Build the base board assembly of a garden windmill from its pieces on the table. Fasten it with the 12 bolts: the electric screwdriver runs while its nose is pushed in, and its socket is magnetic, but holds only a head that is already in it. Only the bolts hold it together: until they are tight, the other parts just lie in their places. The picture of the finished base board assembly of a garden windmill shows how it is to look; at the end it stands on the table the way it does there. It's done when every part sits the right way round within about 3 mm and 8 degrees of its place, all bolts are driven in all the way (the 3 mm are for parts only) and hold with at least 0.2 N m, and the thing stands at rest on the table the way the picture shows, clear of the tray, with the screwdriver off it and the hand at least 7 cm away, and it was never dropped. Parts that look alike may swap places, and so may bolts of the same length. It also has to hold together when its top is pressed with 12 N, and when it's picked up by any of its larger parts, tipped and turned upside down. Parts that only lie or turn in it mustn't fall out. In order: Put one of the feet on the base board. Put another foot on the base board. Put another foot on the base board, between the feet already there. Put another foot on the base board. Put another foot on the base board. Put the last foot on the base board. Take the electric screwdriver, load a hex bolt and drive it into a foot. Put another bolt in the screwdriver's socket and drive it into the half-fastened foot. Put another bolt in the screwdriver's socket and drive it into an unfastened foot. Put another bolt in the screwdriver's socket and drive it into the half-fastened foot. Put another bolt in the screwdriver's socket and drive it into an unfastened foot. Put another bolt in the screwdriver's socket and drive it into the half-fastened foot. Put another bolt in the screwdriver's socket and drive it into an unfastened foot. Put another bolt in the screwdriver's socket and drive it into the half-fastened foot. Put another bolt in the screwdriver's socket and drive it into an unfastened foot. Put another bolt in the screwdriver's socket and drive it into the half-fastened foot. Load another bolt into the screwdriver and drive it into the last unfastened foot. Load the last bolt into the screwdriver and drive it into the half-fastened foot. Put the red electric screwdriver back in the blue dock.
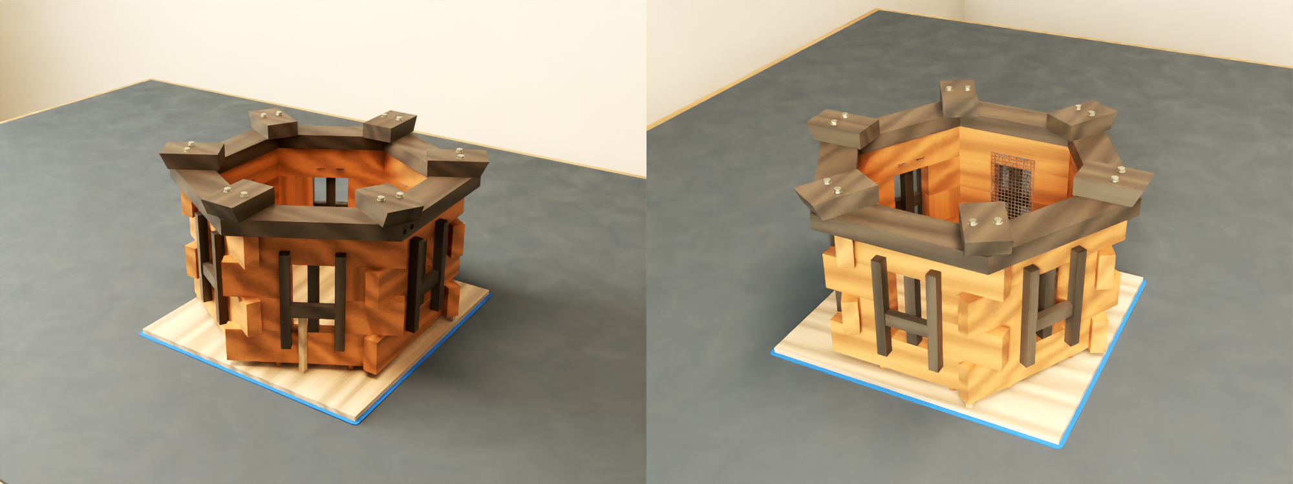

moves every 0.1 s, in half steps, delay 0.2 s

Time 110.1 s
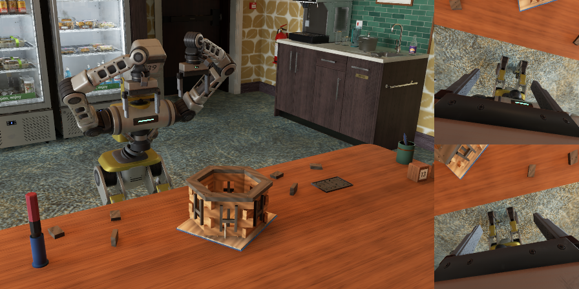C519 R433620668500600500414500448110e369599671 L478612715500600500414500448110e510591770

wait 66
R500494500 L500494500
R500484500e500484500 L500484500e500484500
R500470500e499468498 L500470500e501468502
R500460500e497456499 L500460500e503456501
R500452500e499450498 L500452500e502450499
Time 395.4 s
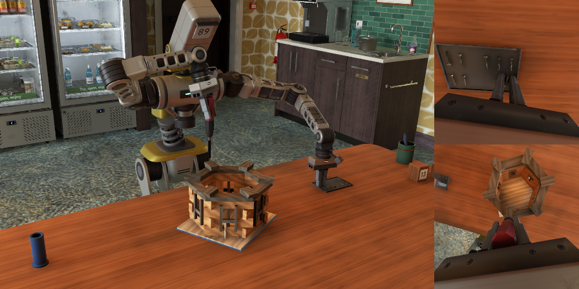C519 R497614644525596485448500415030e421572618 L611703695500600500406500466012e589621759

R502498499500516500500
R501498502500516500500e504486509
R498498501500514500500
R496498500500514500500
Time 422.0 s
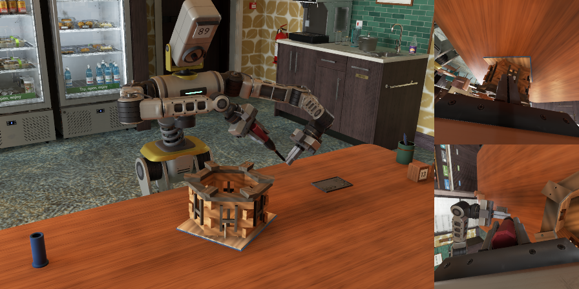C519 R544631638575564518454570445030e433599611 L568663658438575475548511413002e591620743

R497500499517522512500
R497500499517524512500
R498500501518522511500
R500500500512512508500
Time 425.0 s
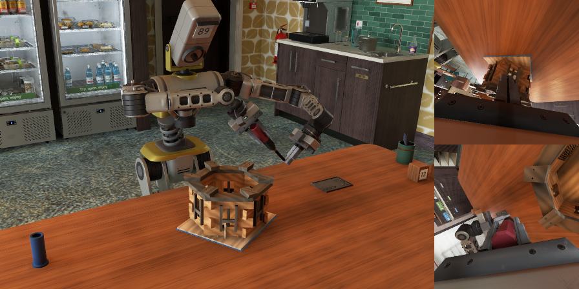C519 R544632638566574513428567485030e438594613 L567662657439575475549511413002e592620743

R498500501519522513500 L497496503
R498502501519524513500e512486508 L500494500497498499500
R498502501517522512500 L502496499497498499500
R501500502506508504500 L501496497
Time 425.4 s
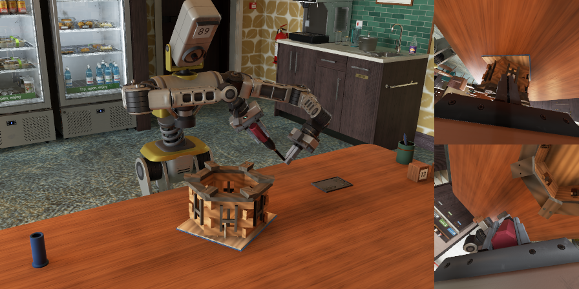C519 R543632638560579513420560508030e440592613 L567662657440575472551509414002e592619744

R501498502493490494500 L498498496501502502500
R501500502483480488500
R503500501482476484500 L497500499501502502500
R503500501482476484500 L498498501501502502500
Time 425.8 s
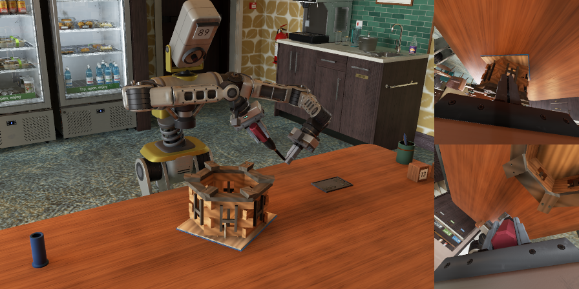C519 R543632638558580513419557515030e441590614 L567662657440575472551508414002e592620744

R503498501483476486500 L497498499502502504500
R503498501481476487500 L497498499502504504500
R503498503480476485500 L497498499503504501500
R503498501482476484500
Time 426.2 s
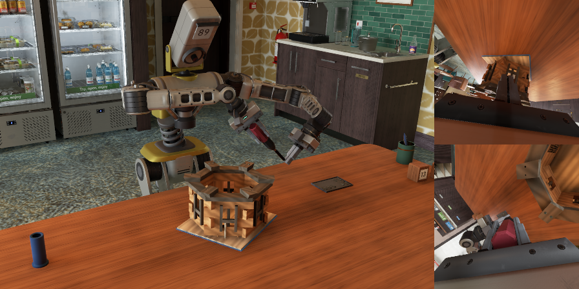C519 R543631638564576513425565493030e438592613 L567662657439575473550510414002e592620743

R503498501482476484500 L497500499501502502500
R503498503482476484500 L498500501502504504500
R503498503482476484500 L498500501502504504500
R503498503482476484500
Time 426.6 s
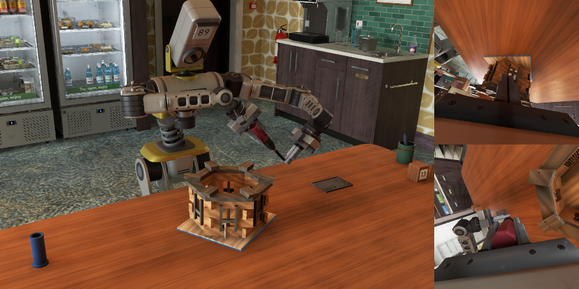C519 R544631638570570514435570470030e436595612 L567662657438575476548512413002e592620742

R502498504481476487500 L497498499503502501500
R502498504481476487500 L497498499503504503500
R501500502482476484500
R501500502482476484500 L499498498501502502500
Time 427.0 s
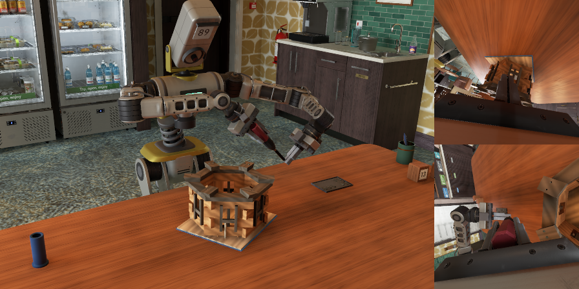C519 R544631638574565517450570450030e434598611 L567662657437574478546514412002e591621741

R502498504483476486500 L498498501501504502500
R502498504481476487500 L498498501502504504500
R503498503483478486500e496510500
R503500501489484490500 L497500499501502502500e500498496
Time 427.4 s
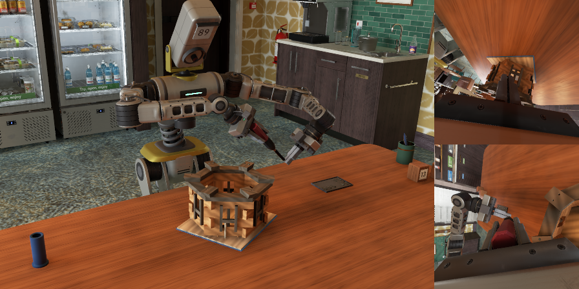C519 R544630638577560522468566432030e432602611 L567662657435574481544515411002e591621739

hold
R501498502
R501502502499500498500
hold
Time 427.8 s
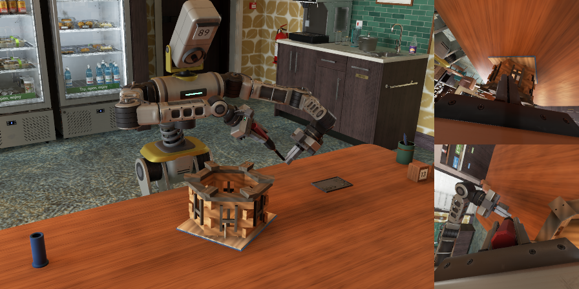C519 R545630639578557526480561423030e431603611 L567662657434573483543517411002e591620738

hold
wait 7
L503502501
R501498502503502501500 L506506504
R500498500509510505500 L504508505
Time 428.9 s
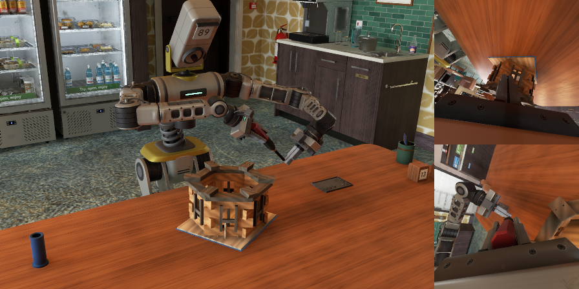C519 R545630639578557526481561423030e431603611 L567662657434573483542517411002e591621738

R499498498516520510500 L502504504
R498500501517524514500
R500500500517522514500
R499498498518522511500
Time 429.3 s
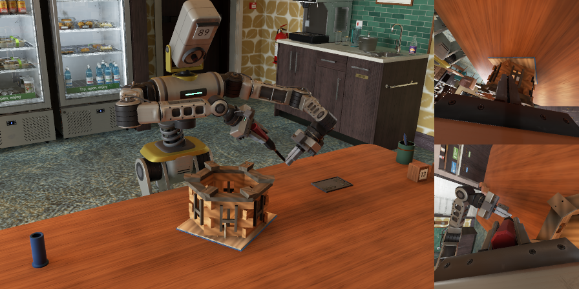C519 R545631639578559523472565429030e432601611 L568663658434573482542517411002e591621739

R497500497519524513500
R497500499519524513500
R499498498519522513500
R499498498518522511500
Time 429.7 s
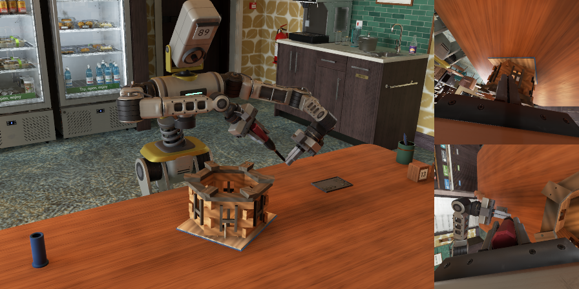C519 R544631638575564518454570445030e433597611 L568663658434573483542517411002e591621739

R497500499518522511500
R497500499519522513500
R499500498517522512500
R500500500510514507500
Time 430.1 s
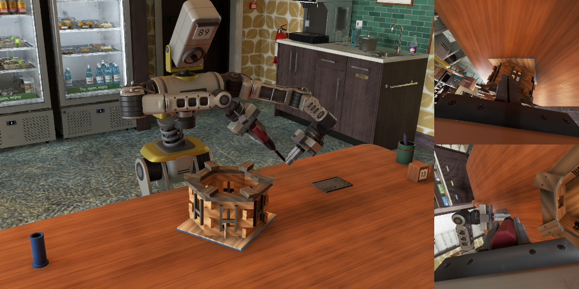C519 R544631638571569515439571465030e435595612 L568663658434573483542517411002e591621739

R498498501503504503500
L500500500
R500498500
hold
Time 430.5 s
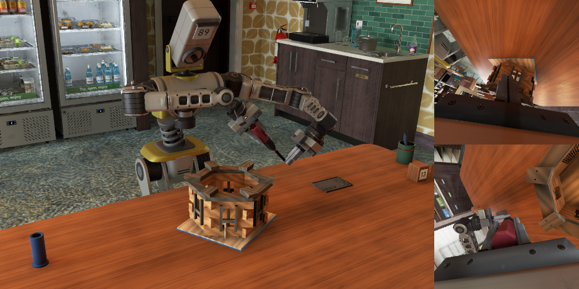C519 R544632638568572513431569477030e437593613 L568663658434573483542517411002e591621739

hold
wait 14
L500496500
L497494499
L497494497
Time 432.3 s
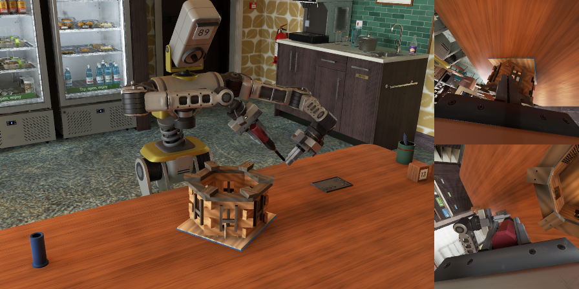C519 R544632638568572513431569477030e437593613 L568663658434573483542517411002e591621739

R498498501503504501500 L498496496
R498498501510512507500 L498496496500498500500
R498500501516520510500 L498498496499498498500
R498500501519522513500 L497500499497498497500
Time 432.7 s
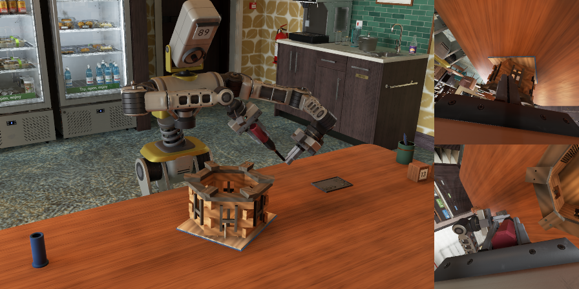C519 R544632638567573513430568480030e437593613 L567662657434573483542517411002e591621738

R498500501521522512500 L496500500497496499500
R499500503519522513500 L496498502497496499500
R499500503518524511500 L499496503497498499500
R499500503518524511500 L502494499497498499500
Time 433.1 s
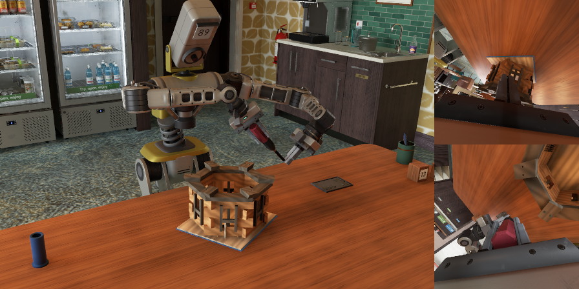C519 R543632638561578513421562502030e439591613 L567662657436574480545515412002e591620739

R500500500515518509500
R502500499500500500500 L498498496
R503500501487484491500 L497500497501502502500
R503500501482476484500 L497500499502502504500
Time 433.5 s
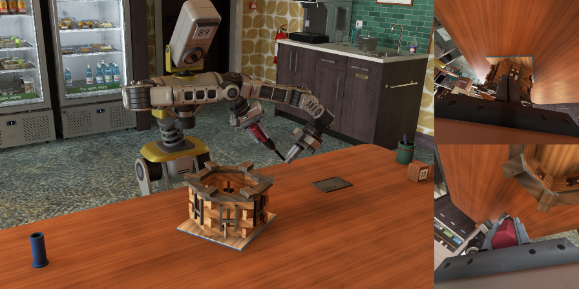C519 R543632638557581513418555519030e441590614 L567662657437574478546513412002e592620741

R503498501482474484500 L497498499502502504500
R503498501482476484500
R503498501483476486500 L497498499501504502500
R503498501482476484500
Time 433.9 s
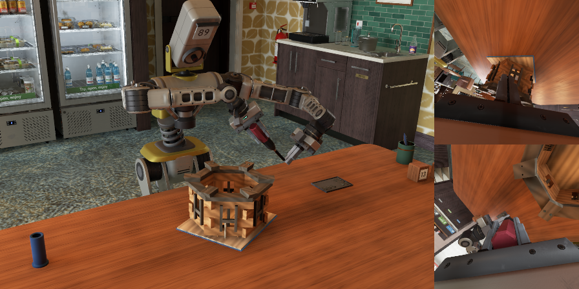C519 R544632638563577512423563498030e439591614 L567662657435574480545515412002e591620740

R503498503482476484500 L497498499502502504500
R503498503482476484500 L498498501503502503500
R503498503482476484500 L497498499503504501500
R501496502483476486500 L499500498501504502500
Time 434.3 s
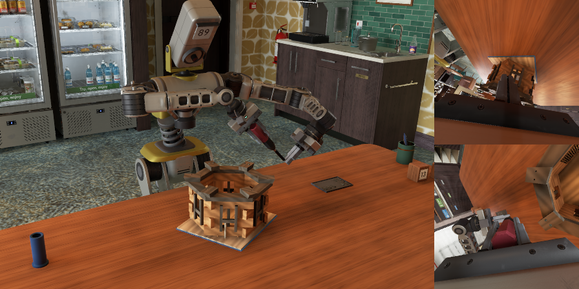C519 R544631638568572514432569475030e437594612 L567662657434573483543517411002e591621738

R501496502483476486500 L498500501501504502500
R502498504482476484500 L501500502503502501500
R501496502482478484500 L500500500503502501500
R501496502483478486500 L499500498502502504500
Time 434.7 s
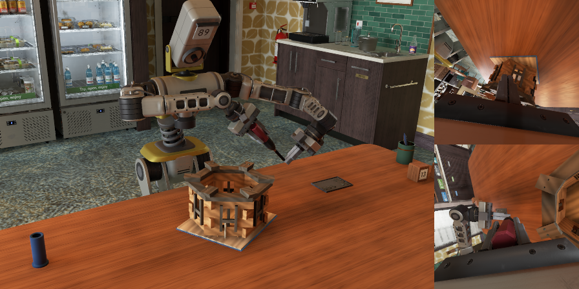C519 R544631638573567516446570454030e435597612 L567662657433573485540519410001e591621737

R501496502483476486500 L498500501502502504500
R501496502483476486500 L500500500503502501500
R501496502483476486500 L500500500503504501500
R501498502484476485500
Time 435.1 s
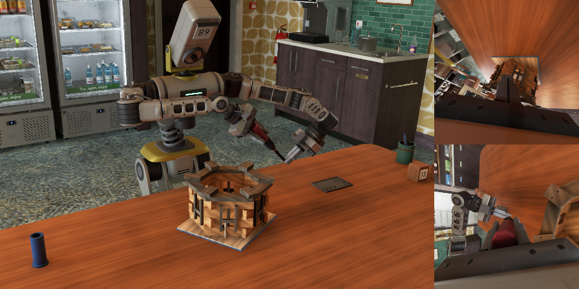C519 R545631639576561520463567436030e433600611 L567662657431572487538521410002e591621735

R501498502485480487500 L500500500503502501500
hold
R499498503
hold
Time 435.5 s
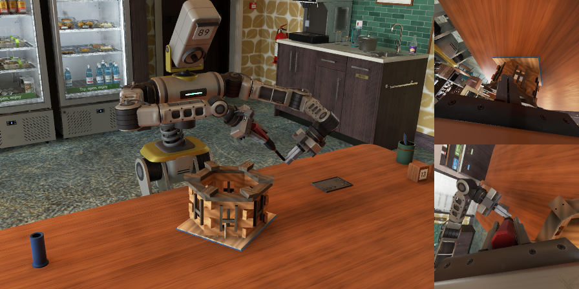C519 R545630639578557525480561423030e431604611 L567662657431572490536523410002e591621734

hold
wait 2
R500498500501498497500
hold
hold
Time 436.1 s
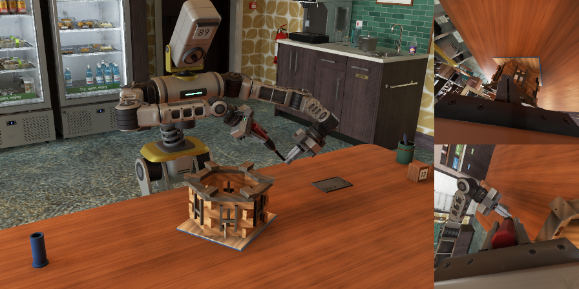C519 R545630639578557525480561423030e431604611 L567662657431572490536523410002e591621733

hold
hold
R501498502496494495500
R500496504487484491500
R499498503483476486500
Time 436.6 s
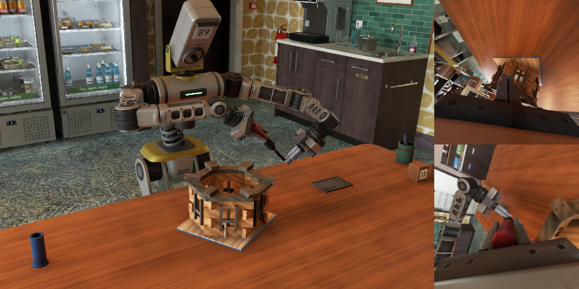C519 R545630639578556525481561423030e431605610 L567662657431572490536523410002e591621733

R499498503482474484500e496518500
R499498503482474484500
R500498504480474485500
R499500503485480487500
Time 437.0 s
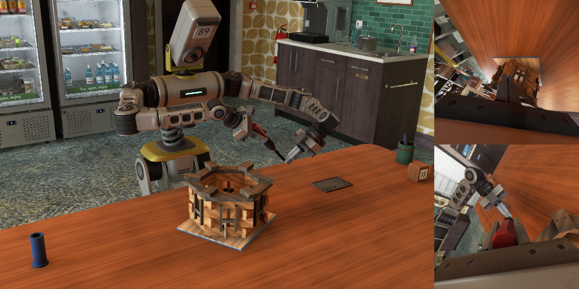C519 R545630639579553531501550413030e431608610 L567661657431572490536523410001e591621733

L500498500
R501498502499498498500
R501498502
hold
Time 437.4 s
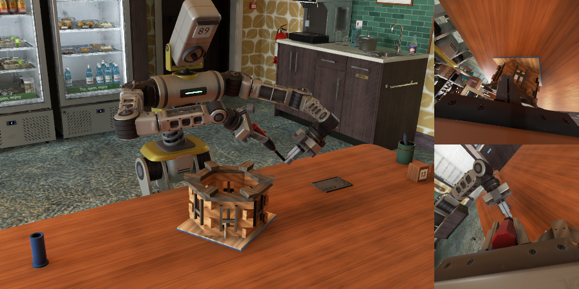C519 R545630639579550536514541410030e430612611 L567662657431572490536523410002e591620733

L500500500
L503504503
R500498500503500501500 L507508506
R499498498509508505500 L507508506
R497496497516518510500
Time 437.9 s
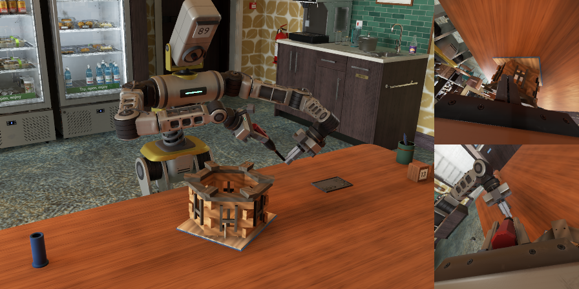C519 R545630640579550536514541410030e431612611 L567662658431571490536523410002e591620733

R499498498519524513500
R499500498520524515500
R499498498520524515500
R499498498519524513500
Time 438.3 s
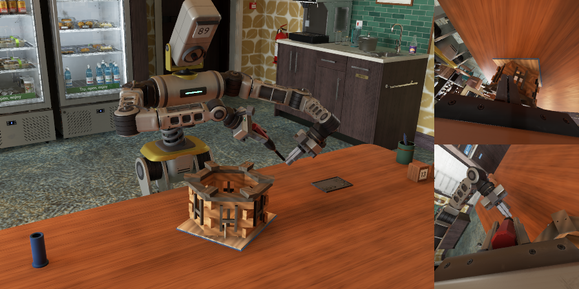C519 R545630639579553531498552415030e431609610 L568663658431572490536523410002e591621734

R499500498519524513500
R499500498519524513500
R499500498519524513500
R500500500519522513500
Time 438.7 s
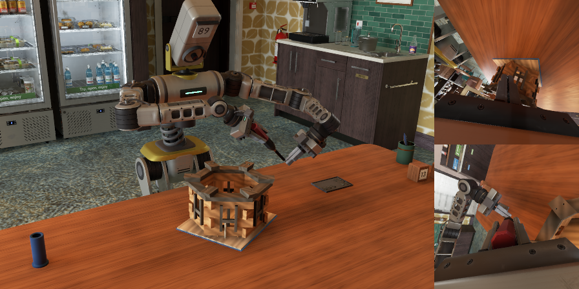C519 R545631639578558524477563426030e431604610 L568663658431572490536523410002e591621734

R499500498519522513500
R497500499520524515500
R497500499520524515500
R499498498519524513500
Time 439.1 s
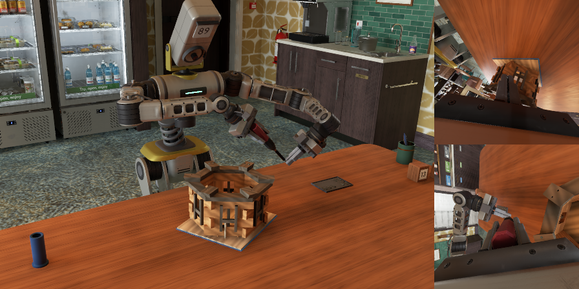C519 R545631638576563519458569442030e433600611 L568663658431572490536523410002e591621734

R499500498519524513500
R497500499519524513500e511478504
R497500499519524513500
R498500501517522512500
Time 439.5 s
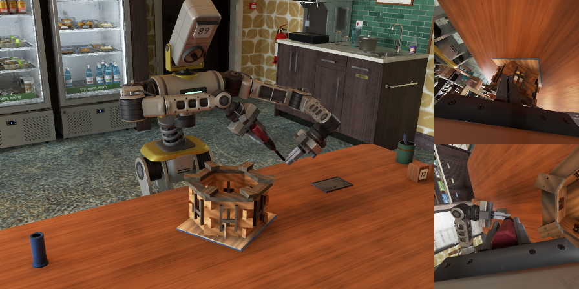C519 R544631638571568515441571462030e435597611 L568663658431572490536523410002e591621734

R500500500510514508500
hold
hold
hold
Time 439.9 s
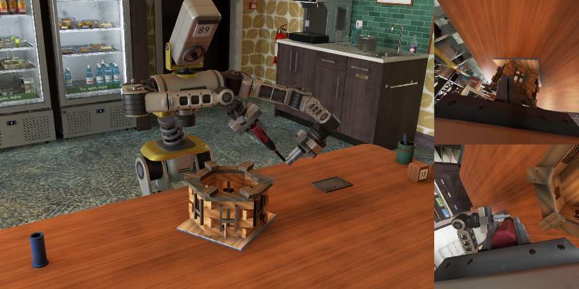C519 R544632638568572513431569477030e437594612 L568663658431572490536523410002e591620734

R498498501
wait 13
L497500499
L495500498
L495500498
L495498498
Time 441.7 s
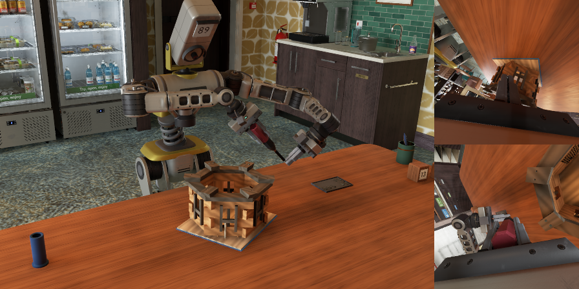C519 R544632638568572513431569477030e437594612 L568663658431572490536523410002e591620734

R500498500505504502500 L497496497
R498498501512514508500 L498496496497498499500
R498498501518522511500 L498498496
R498500501519522513500 L497500499497498499500
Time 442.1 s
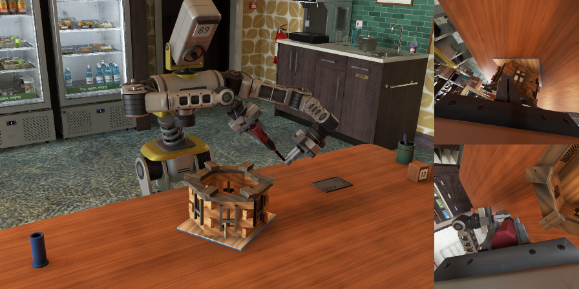C519 R544632638567573513429568481030e437594612 L567663657431572490537523410002e591620734

R498500501519522513500 L496500500497496499500
R498500501519524513500 L496498502497496499500
R499500503518524511500 L499496503497498499500
R500502500518522511500 L502496499497498499500
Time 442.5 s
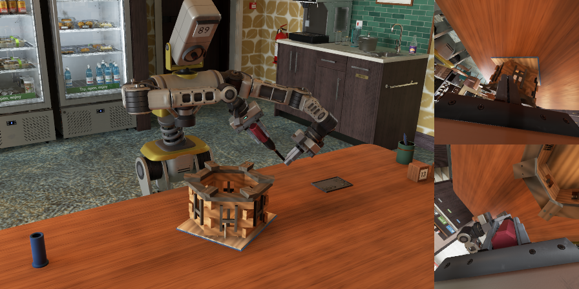C519 R543632638561578513421561504030e440592613 L566663657432572487539521410002e591620735

R500502500
R501500502494494496500 L498498496500500500500
R501498502483480488500 L499498498501502502500
R500498500483476486500 L497498499501504502500
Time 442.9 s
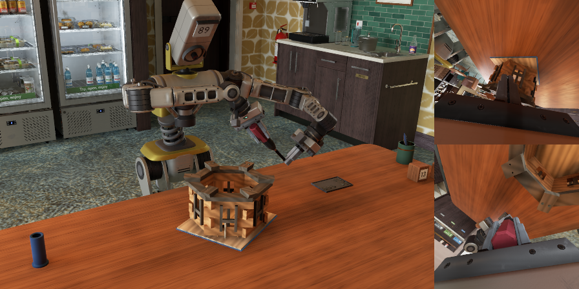C519 R543632638558581513419555519030e441591614 L567662657433573486540520411002e591620736

R503500501483476486500 L497498499501504502500
R503498501481476487500 L500498500503502501500
R503498501480476485500 L499498498502502504500
R503498501483476486500 L497498499502502504500
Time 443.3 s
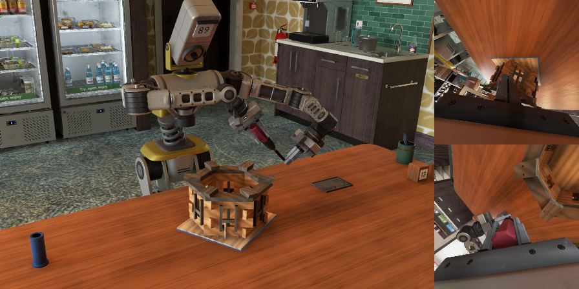C519 R544632638563576513423564496030e439592613 L566662657432572488538521410002e591620735

R503498501483476486500 L498498501
R503498503482478484500 L500498500503502501500
R502498504482478484500 L500498500503504501500
R503498501483476486500 L497498499501504502500
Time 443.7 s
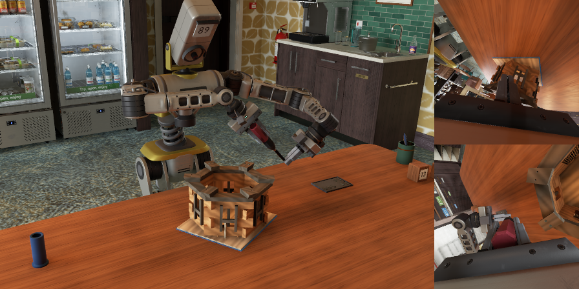C519 R544631638569571514433570473030e437595612 L567662657431572490537523410002e591620734

R503498501483476486500 L497498499502502504500
R502498504483478486500 L498498501502502504500
R502498504483478486500 L498498501501502502500
R501498502483476486500 L499498498501502502500
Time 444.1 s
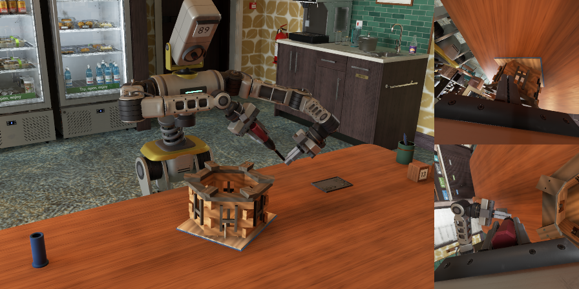C519 R544631638573566517447571453030e434598611 L566662657430571493534525409002e590621732

R503498501481476487500 L499498498502504504500
R503500503483478486500
R502498504483478486500 L498498501503502501500
R501498502482478484500 L497496499503502501500
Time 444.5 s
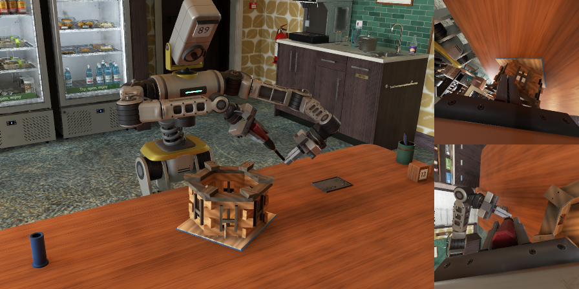C519 R545630638576561521465567435030e433601611 L567662657429570496532527409002e590621730

R501500502485482487500e496508500 L499498498501502502500
hold
hold
hold
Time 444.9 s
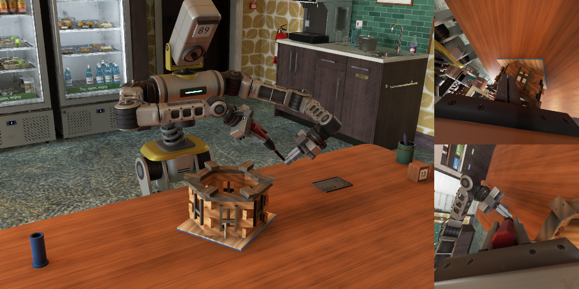C519 R544630639579557525481561423030e431604610 L567662657428570498530528409002e590621729

hold
L497498499
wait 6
L501500502
L504506505
R500500500506506504500 L505508506
R501498497513516509500
